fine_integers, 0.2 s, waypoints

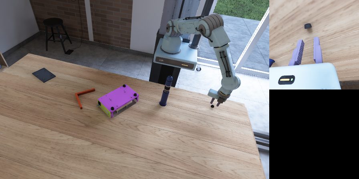R 479 362 60, -7 2 -100, 26 96 0, 27. Base. Camera 1322 -8 825, -71 -14 -69, -26 96 7
47946,36247,5976,-4066,-30441,-129,2703,0,0,0

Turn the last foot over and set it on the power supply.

47944,36246,5076,-4068,-30452,-142,2703,4,-36,-1
